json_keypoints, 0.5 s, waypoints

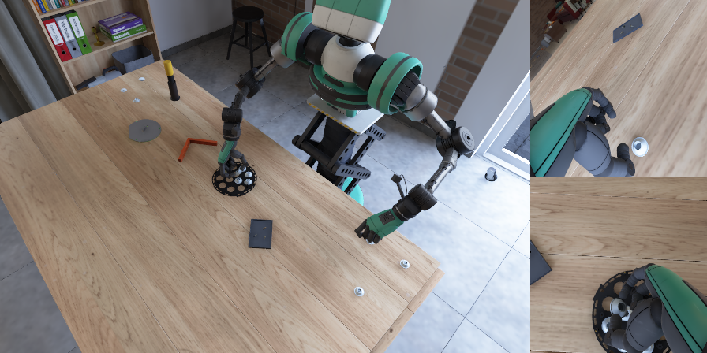R 509 -68 828, -22 54 -81, 88 -25 -41, 14, tips 17 27 107, 18 67 107, 6 45 64, -10 42 57, -22 41 52. L 351 420 809, 0 -2 -100, -89 46 -1, 25, tips 17 -19 106, 17 -75 107, 6 -44 74, -10 -40 66, -21 -39 60. Base. Camera 1018 608 1774, -45 -48 -75, -73 68 1
{"right": {"points": [535.0, -133.3, 925.0, 493.5, -64.1, 834.5, 523.7, -72.8, 820.5], "thumb": [16.9, 26.6, 106.7], "index": [17.6, 67.1, 107.4], "middle": [6.4, 44.8, 64.4], "ring": [-9.9, 42.0, 57.1], "little": [-21.7, 41.0, 52.4]}, "left": {"points": [350.2, 422.4, 929.1, 330.6, 430.7, 808.8, 371.0, 409.9, 809.4], "thumb": [16.6, -18.8, 106.3], "index": [16.6, -74.8, 107.4], "middle": [6.3, -43.7, 74.2], "ring": [-9.9, -40.0, 66.1], "little": [-21.2, -39.3, 59.8]}, "base": [0.0, 0.0, 0.000]}

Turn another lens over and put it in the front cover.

{"right": {"points": [531.4, -123.0, 930.7, 507.7, -92.0, 816.8, 526.8, -96.8, 813.3], "thumb": [17.0, 30.6, 105.0], "index": [17.7, 63.4, 106.4], "middle": [6.4, 44.6, 65.0], "ring": [-10.0, 41.4, 57.3], "little": [-21.4, 41.0, 52.4]}, "left": {"points": [347.4, 426.8, 902.7, 327.1, 437.2, 782.7, 367.2, 416.5, 782.6], "thumb": [16.6, -18.6, 106.3], "index": [16.6, -74.8, 107.3], "middle": [6.3, -43.7, 73.8], "ring": [-9.9, -40.1, 66.2], "little": [-21.0, -39.3, 59.8]}}
